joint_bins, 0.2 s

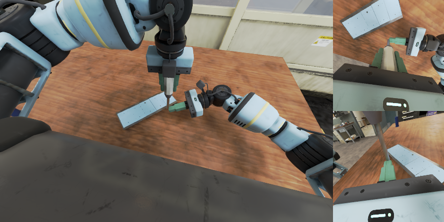R joints 87 26 -76 85 -44 56 -85, 454 53 850, -36 90 -25, 93 37 0, 0. L joints 124 24 -79 106 -82 102 93, 450 67 986, 0 1 -100, 17 -99 -1, 30. Torso joints 370. Base. Camera 194 15 1257, 51 12 -85, 22 -97 0

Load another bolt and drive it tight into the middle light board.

128 128 128 128 128 128 127 35 128 128 128 128 128 128 128 34 128 128 128 128
